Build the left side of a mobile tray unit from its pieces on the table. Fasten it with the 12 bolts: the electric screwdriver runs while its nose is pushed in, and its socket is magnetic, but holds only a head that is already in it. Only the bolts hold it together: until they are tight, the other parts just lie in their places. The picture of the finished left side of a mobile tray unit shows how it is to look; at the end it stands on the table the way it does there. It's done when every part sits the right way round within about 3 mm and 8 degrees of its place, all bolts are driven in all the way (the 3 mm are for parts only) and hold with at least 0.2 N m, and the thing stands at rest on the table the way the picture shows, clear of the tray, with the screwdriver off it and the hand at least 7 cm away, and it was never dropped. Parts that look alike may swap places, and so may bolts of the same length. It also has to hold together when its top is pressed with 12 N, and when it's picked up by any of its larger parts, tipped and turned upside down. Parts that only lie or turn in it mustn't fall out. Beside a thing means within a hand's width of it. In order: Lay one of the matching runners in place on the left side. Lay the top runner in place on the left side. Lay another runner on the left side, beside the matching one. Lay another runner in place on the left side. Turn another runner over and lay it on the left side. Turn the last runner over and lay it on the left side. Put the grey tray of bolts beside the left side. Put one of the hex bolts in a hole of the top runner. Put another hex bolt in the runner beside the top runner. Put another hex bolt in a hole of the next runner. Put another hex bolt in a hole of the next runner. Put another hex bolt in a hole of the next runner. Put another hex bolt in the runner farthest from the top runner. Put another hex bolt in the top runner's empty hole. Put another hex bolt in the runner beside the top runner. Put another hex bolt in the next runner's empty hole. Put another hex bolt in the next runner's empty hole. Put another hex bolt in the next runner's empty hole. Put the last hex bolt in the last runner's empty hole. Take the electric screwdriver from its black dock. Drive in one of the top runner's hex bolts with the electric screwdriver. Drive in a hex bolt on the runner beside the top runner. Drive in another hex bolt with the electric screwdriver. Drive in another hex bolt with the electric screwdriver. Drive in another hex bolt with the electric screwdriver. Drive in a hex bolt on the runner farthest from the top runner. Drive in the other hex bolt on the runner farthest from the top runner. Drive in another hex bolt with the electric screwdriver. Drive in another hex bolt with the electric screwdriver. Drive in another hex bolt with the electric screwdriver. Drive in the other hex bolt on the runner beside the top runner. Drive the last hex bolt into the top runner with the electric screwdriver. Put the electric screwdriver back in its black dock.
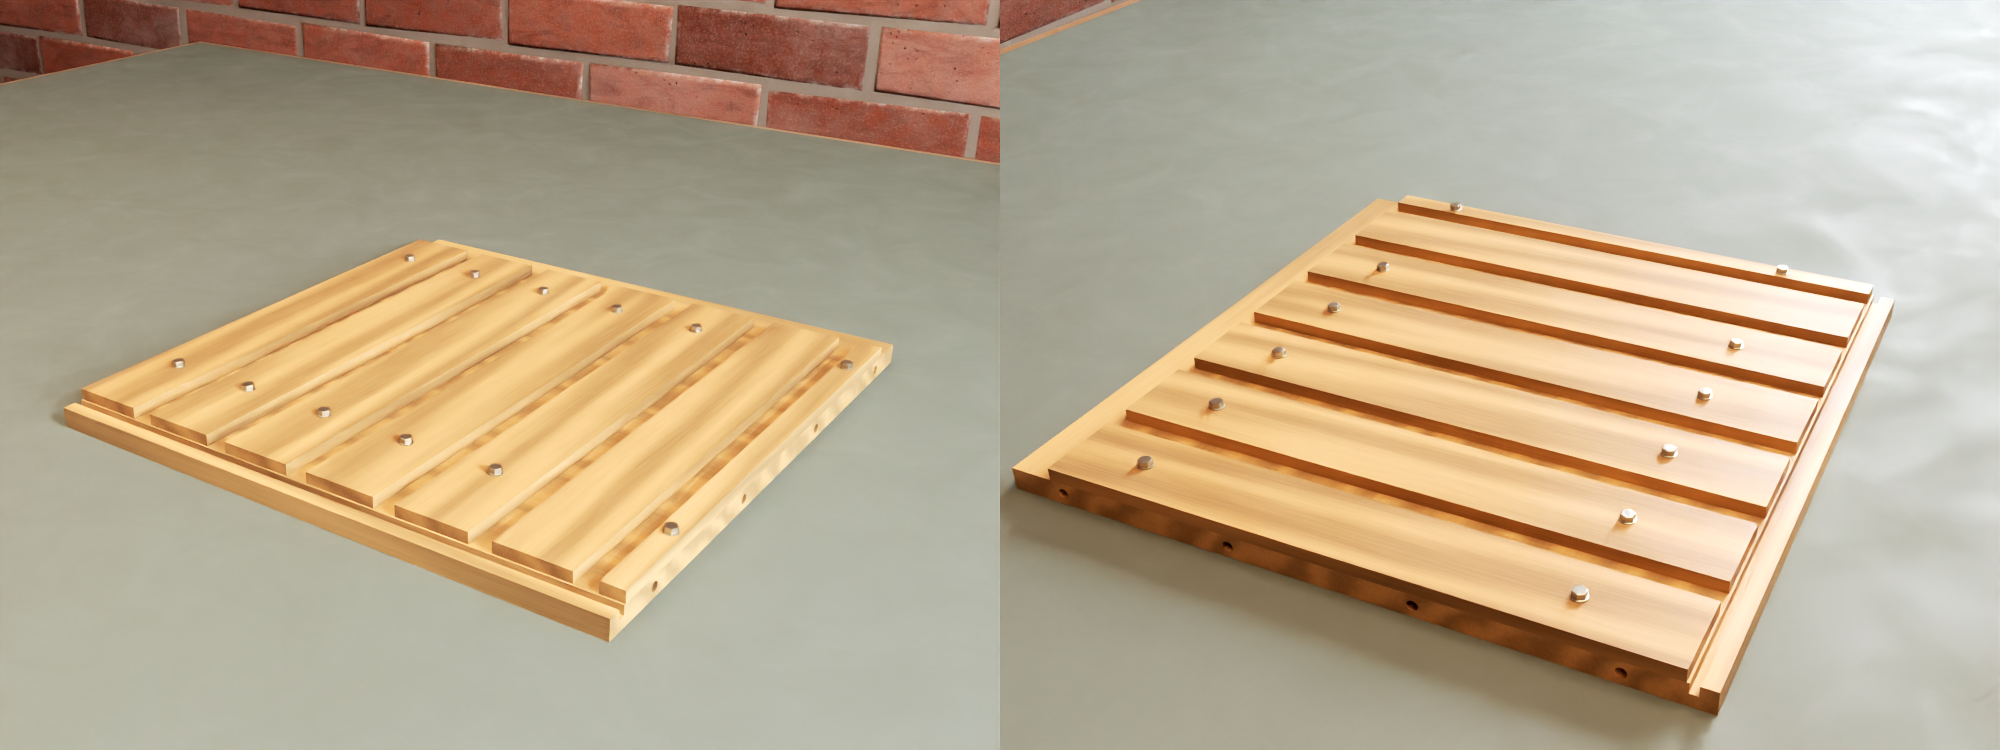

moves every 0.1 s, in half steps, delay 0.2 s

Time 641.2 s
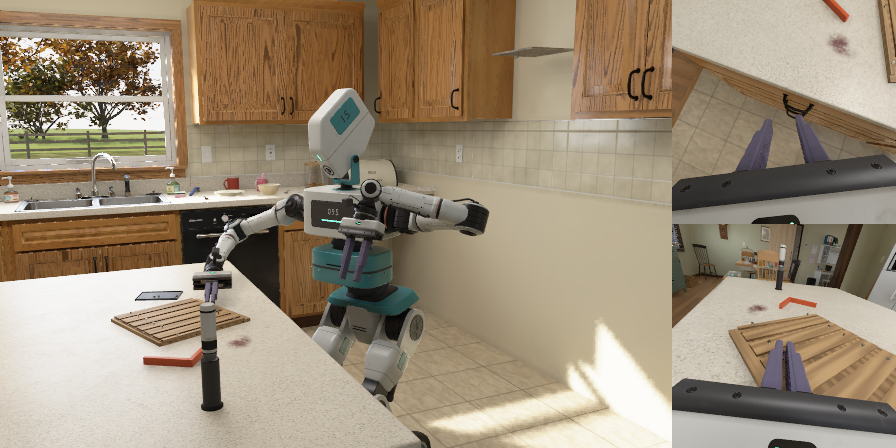C510 R397640711511527404401500488006e398605848 L507609665474591467421500562039e596568675

R502496498512500503500
R502498498516500502500e476446483
R498500500518500502500
R496502502518500502500
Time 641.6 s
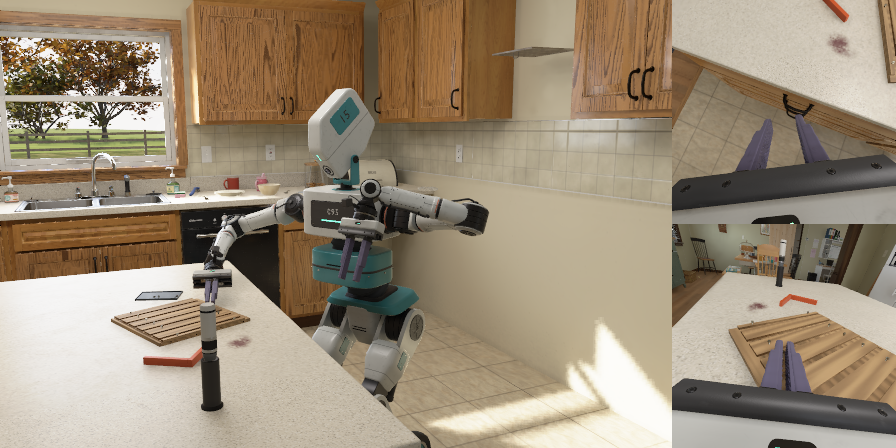C510 R397639711510533406401500489006e394596846 L506609664474591467421500562039e596568675

R496502500516500500500
R498504500512500501500
R500504498
R500502498
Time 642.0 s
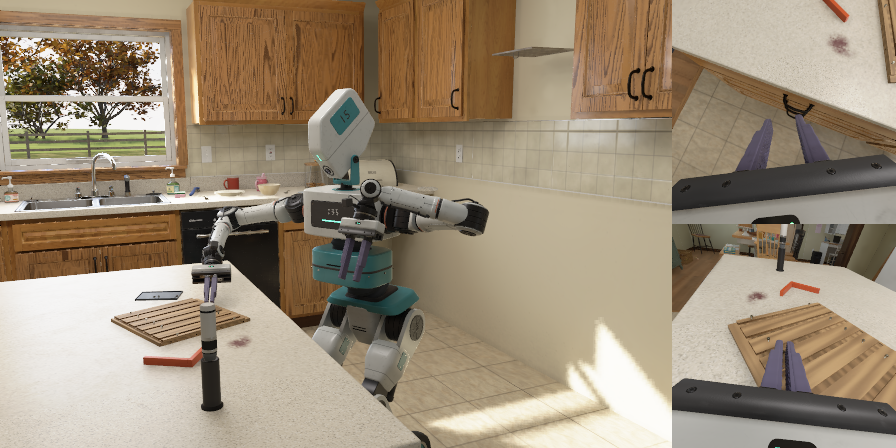C510 R396640711510545411401501489006e392591844 L506609664474591467421500562039e596568675

R500504498
hold
R500502498498500500500
R502500498496500498500
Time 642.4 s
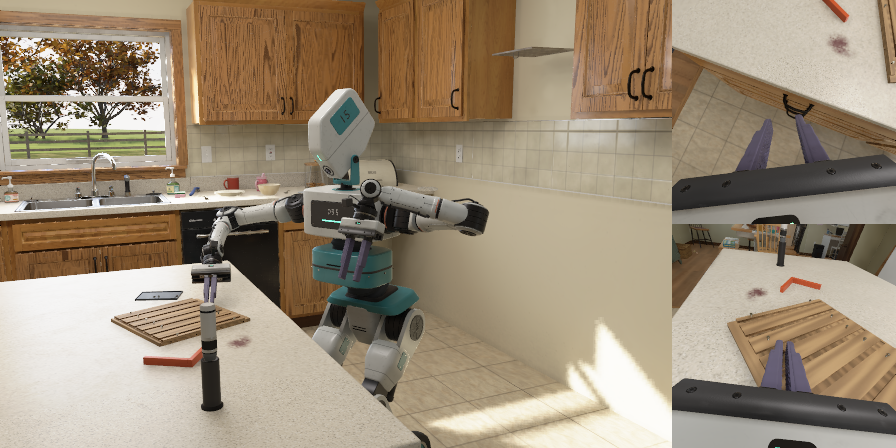C510 R396641711510546412401500489006e392591843 L506609664474591467422500562039e596568675

R504500498490500499500
R502500500486500498500
R500502500482500498500
R500502502482500498500
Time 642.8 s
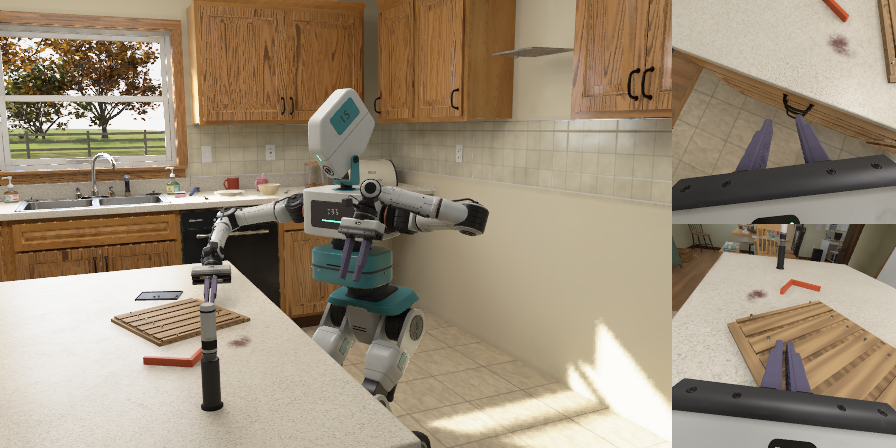C510 R396641711510541409401500489006e393593844 L506609665474591467422500562039e596568675

R500502500484500498500
R500502500488500499500
R500502500
R500502500
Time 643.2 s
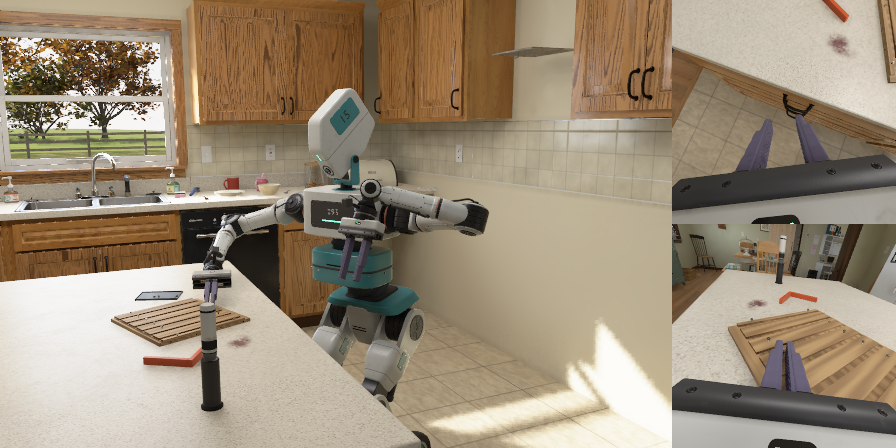C510 R396641711511530405401501489006e398603848 L506609665474591467422500562039e596568675

hold
hold
hold
hold
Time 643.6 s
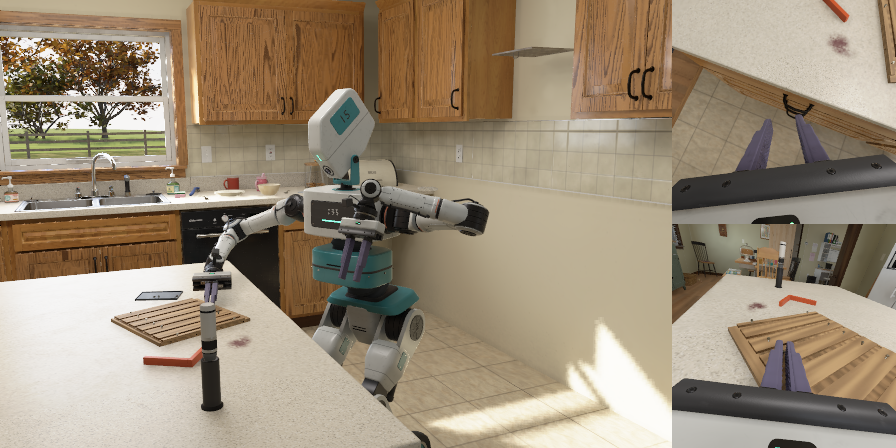C510 R396641711511528405401500489006e398604848 L506609664474591467421500562039e596568675

hold
hold
hold
hold
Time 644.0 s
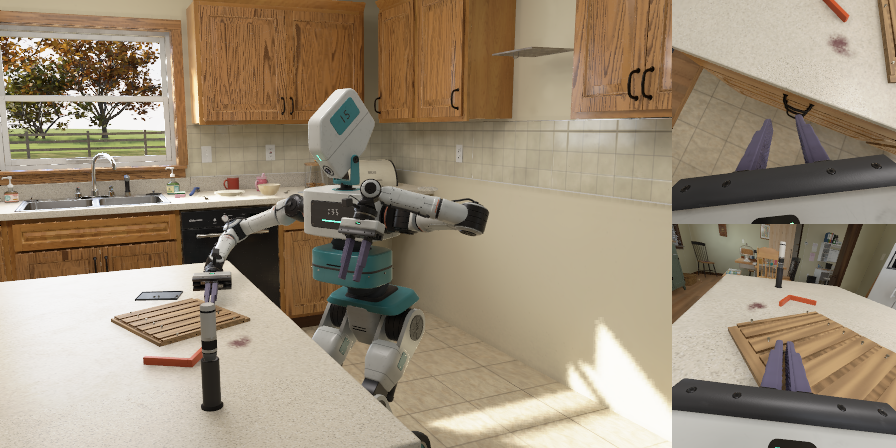C510 R396641711511528405401500489006e398604848 L506609664474591467421500562039e596568675

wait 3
R500502500500500500515
R500502500500500500508
hold
hold
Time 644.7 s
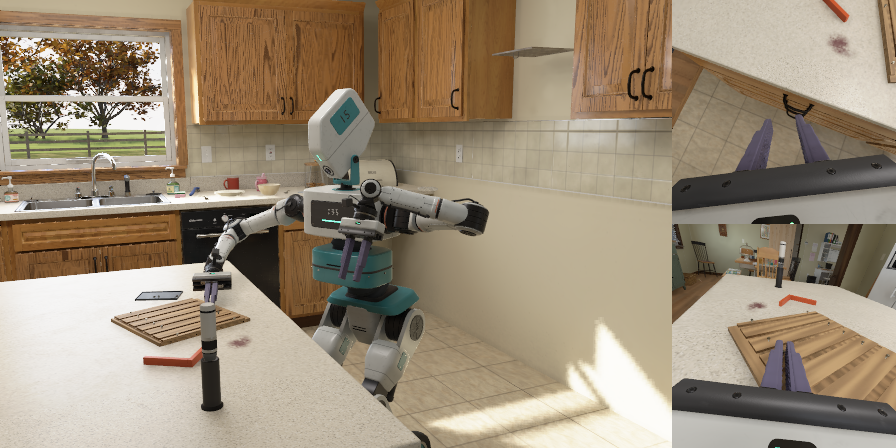C510 R396641712511528405401500489018e398604848 L506609664474591467422500562039e596568675

hold
hold
R500496500
R498486500
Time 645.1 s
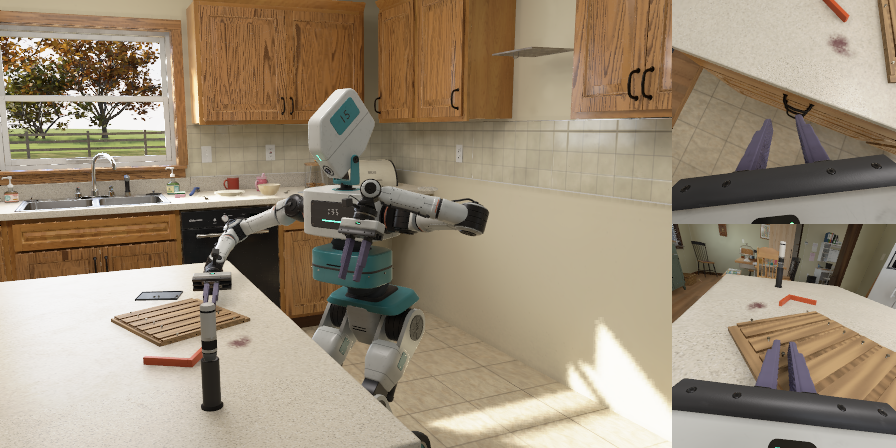C510 R396641711511528405401500489014e398605848 L506609664474591467422500562039e596568675

R496472502498496502500
R493448507497486510500
R487430514494474521500
R478418523492460533500
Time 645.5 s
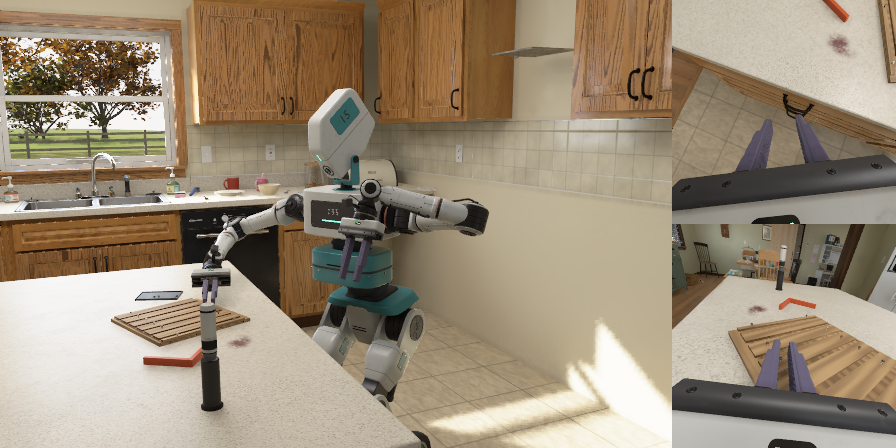C510 R395635712514528405401497484014e398602849 L506609664474591467422500562039e596568675

R473418531491450541500
R470422534489444544500
R468434536487440548500
R466454538488438550500
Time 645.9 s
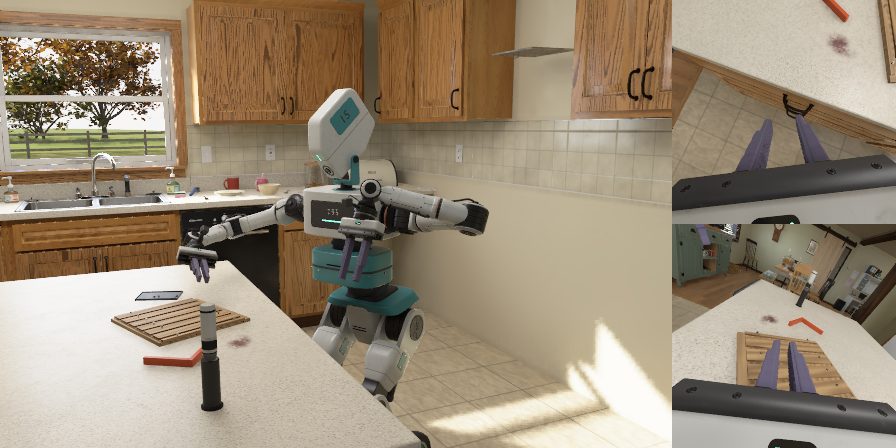C510 R390617719539529413418467452014e396602845 L506609665474591467422500562039e596568675

R464474540490438550503
R462492541490438550500
R462504541490438550497
R460510541490438552500
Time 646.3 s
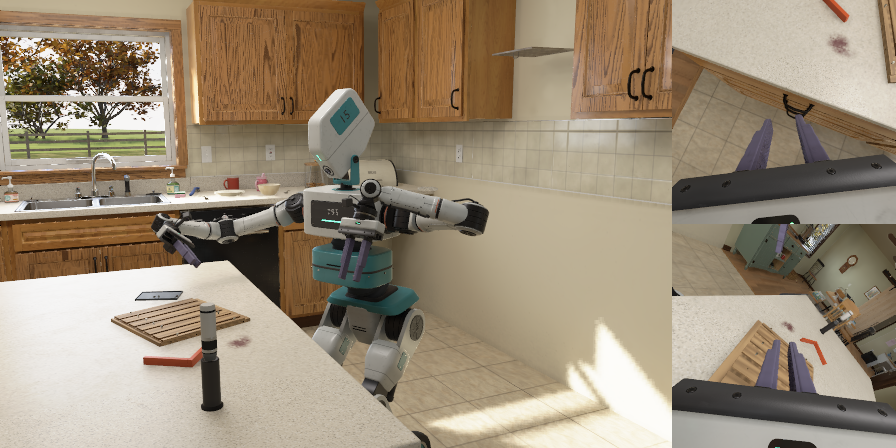C510 R382609728563541434466438429014e390600825 L506609664474591467421500562039e596568675

R462510539489442548500
R471508530492454537500e493432442
R477506523496464531500e495426470
R476504521495468529500e497426478
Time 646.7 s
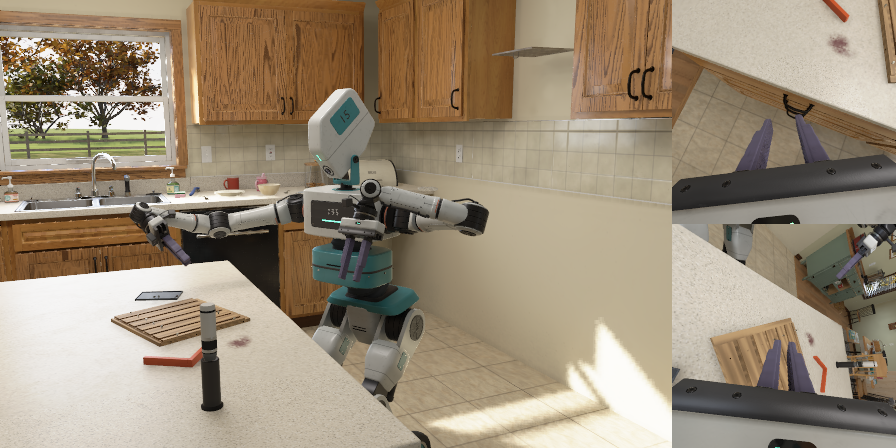C510 R374611736569559458518429432011e387588807 L506609664474591467421500562039e596568675

R474504521495470527500e503432475
R472506521495470527500e507438471 Le498506500
R472508521495468527500e510448469
R468502522495468529500
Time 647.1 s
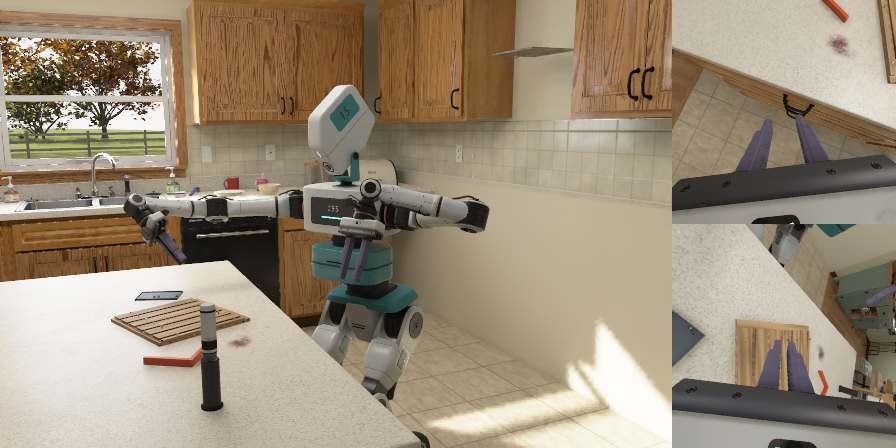C510 R369612741565570471547433442011e388573801 L506609665473591467422500562039e596567675

R465502526492462533500e510464481
R456520535491450541500
R446534539490442550500
R444552539490440550500
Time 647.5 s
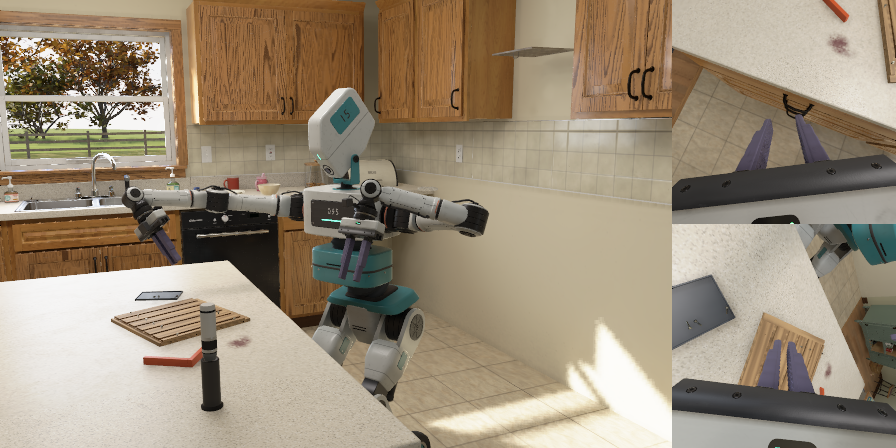C510 R361614747551584484578447466011e389566798 L506609664474591467421500562039e595569674

R444568539490440550500
R444580535489442548500
R449580530489448542500
R460576523490458533500
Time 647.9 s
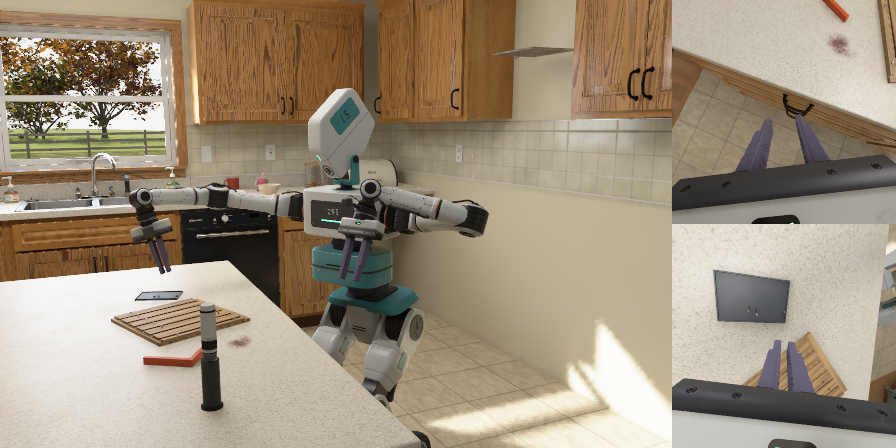C510 R349629756521598494597480511011e387566813 L506609664474591467422500562039e595569674

R473560513493472523500
R487538506497486512500
R496520500
R500508500
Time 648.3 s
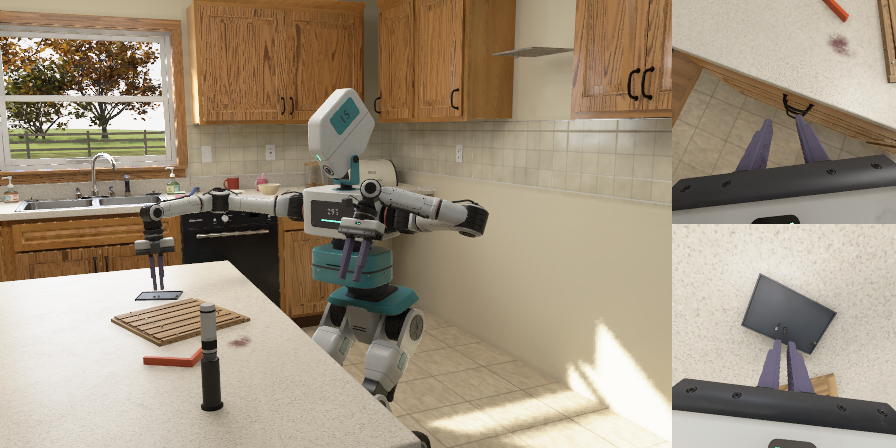C510 R342642759504600492594499534011e387571823 L506609665474591467422500562039e595569674

hold
hold
hold
hold
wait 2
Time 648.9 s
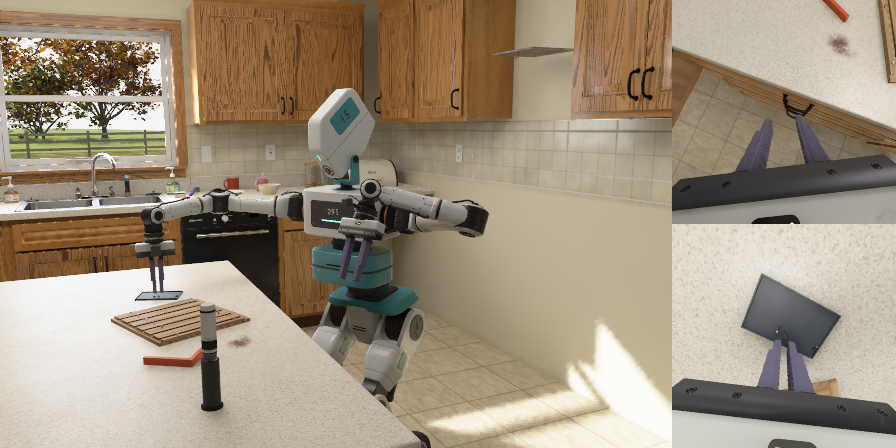C510 R342643759504600492594499534011e387571823 L506609664474591467422500562039e595569674

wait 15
R500506500
R500512500
R500518500
R502522502e500500504
R502520502
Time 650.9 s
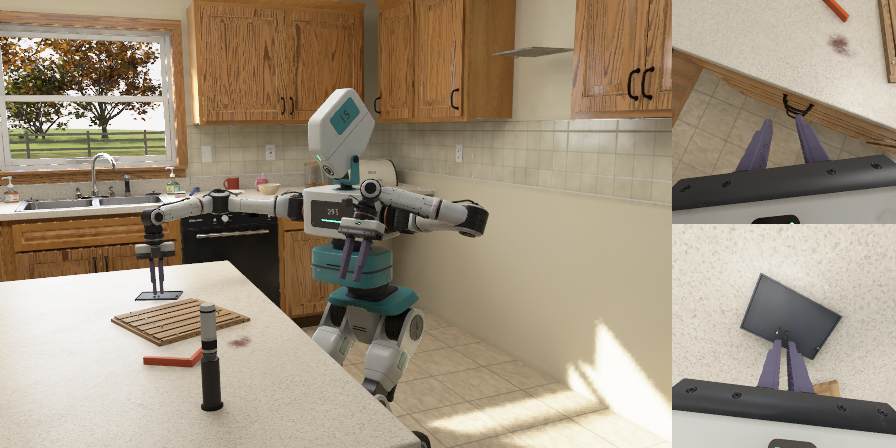C510 R342645759504600492594499534011e387572823 L506609664474591467422500562039e595569674

R500512500
R498506502500500502500
R497504508
R493504513
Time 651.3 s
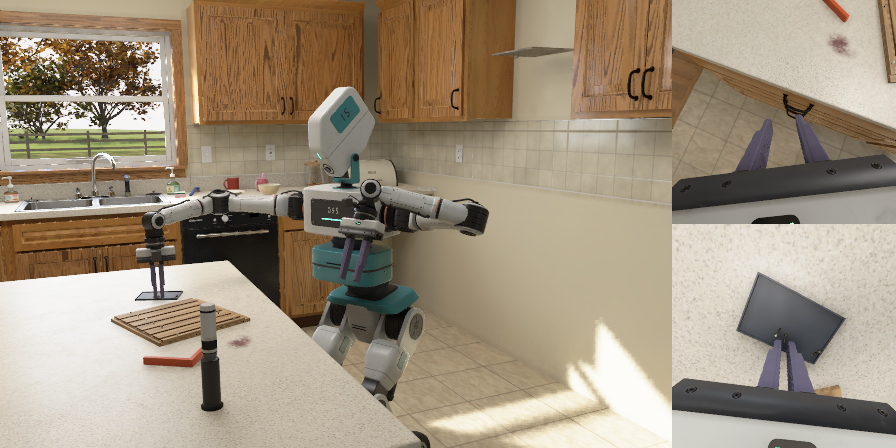C510 R343648759503600492594500534011e386572823 L507609664474591467422500562039e596568674

R492504519
R494504519
R494504519
R494502519
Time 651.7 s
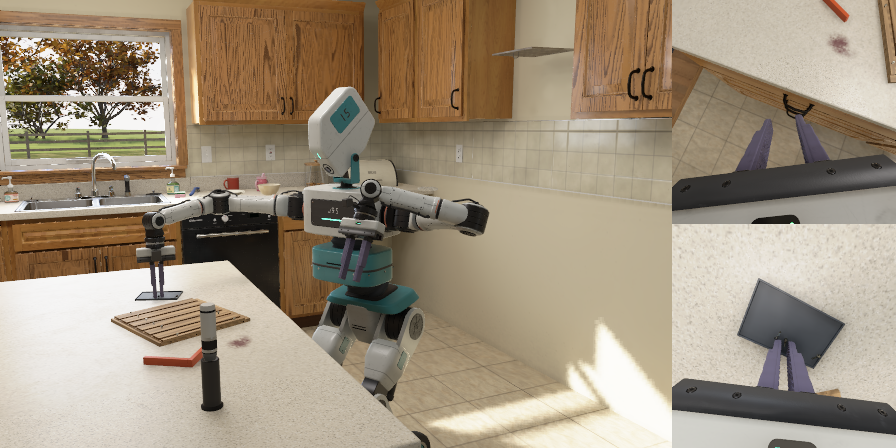C510 R341648762503600492594500534011e387572825 L506609664474591467422500562039e596568674

R494500515
R495500513
R497500508
R498502504
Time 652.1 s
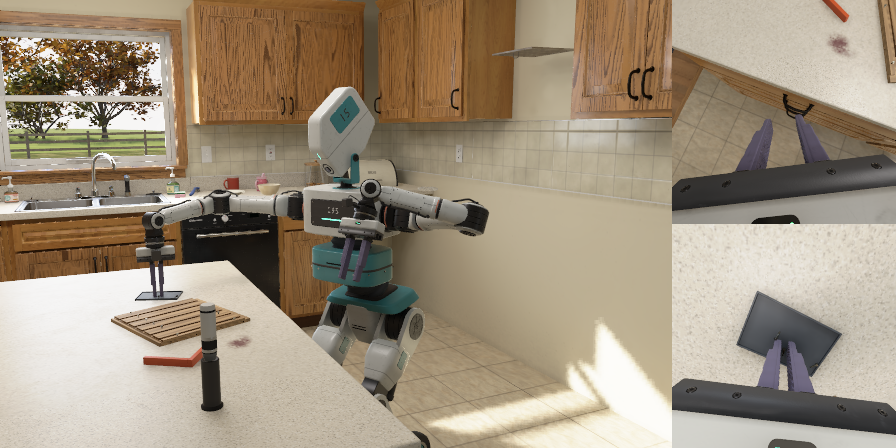C510 R340648766503600492594500534011e387573827 L506609664474591467421500562039e596568674

hold
R500504500
R500504500500500500489
hold
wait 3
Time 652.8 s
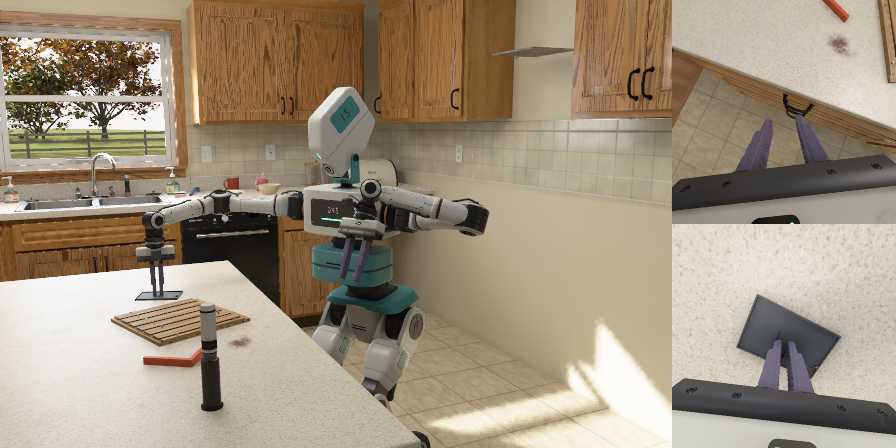C510 R340648766503600492594500534011e387573828 L507609664474591467422500562039e596568674

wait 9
R500498500
R500490502
R504474496500498500500
R512460484504494504500
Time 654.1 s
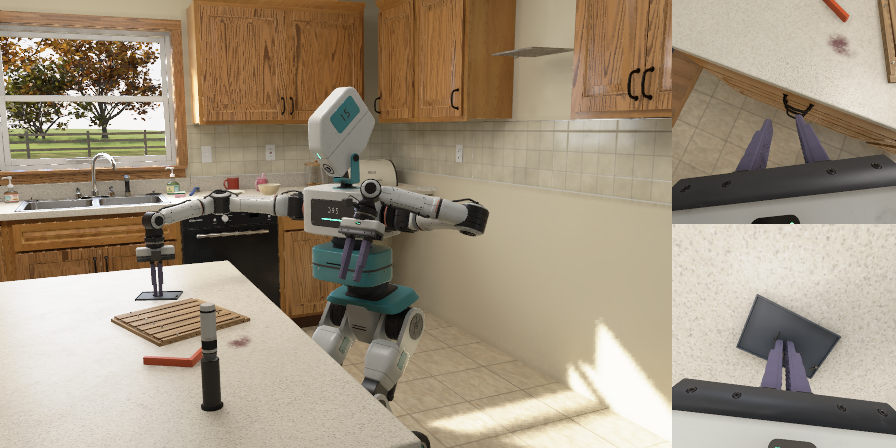C510 R340648766503600492594500534006e387573828 L506609664474591467422500562039e596568674

R529462468511484507500
R545474450517476510500
R555486439522470514500
R563494436524464517500e501478437
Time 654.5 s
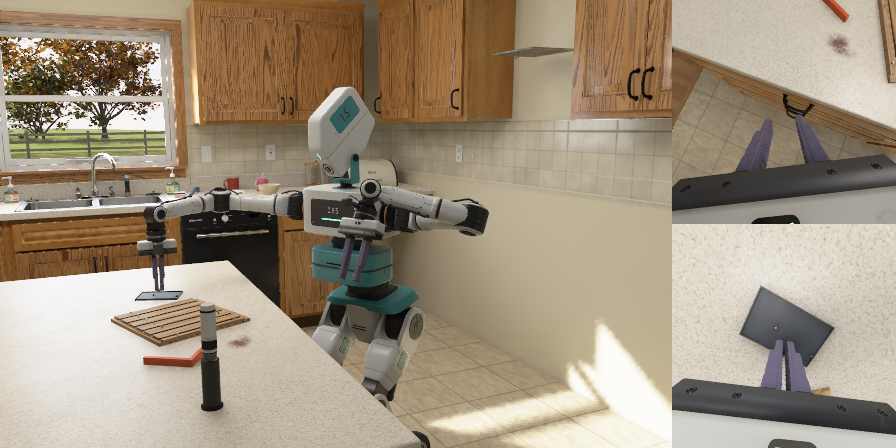C510 R345641761500600498591501542006e387569823 L506609665474591467421500562039e596568674

R565496438525462521500
R567492440523462523500
R572492443521460526500
R576492447522456530500e516476432
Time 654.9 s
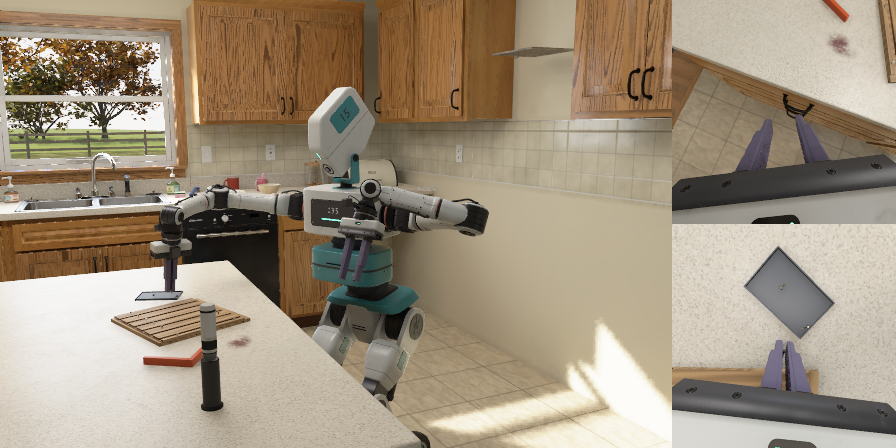C510 R358639747483598514576503565006e387565809 L506609664474591467421500562039e595568674

R577490451520454534500
R577488453518452536500
R579488456517448538500
R584488460517444540500
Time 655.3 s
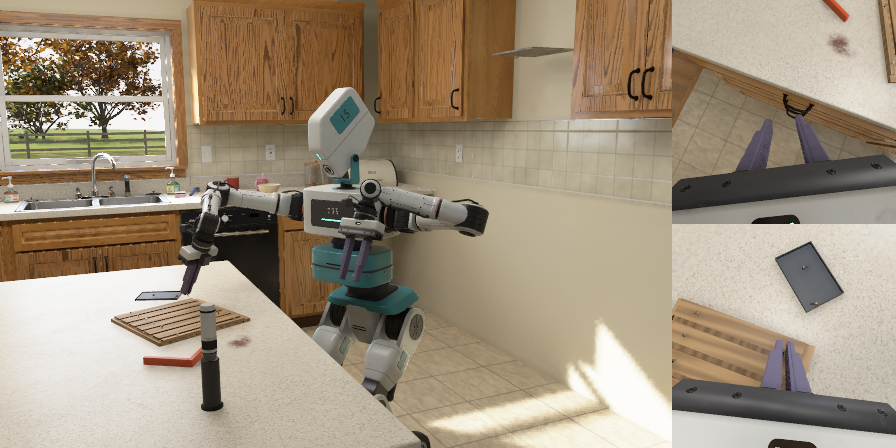C510 R375637736454587518547506588006e392560793 L506609664474591467421500562039e595569674

R583488466513444541500e541482423
R577488473511446539500
R560496479508454531500
R535510486504468520500
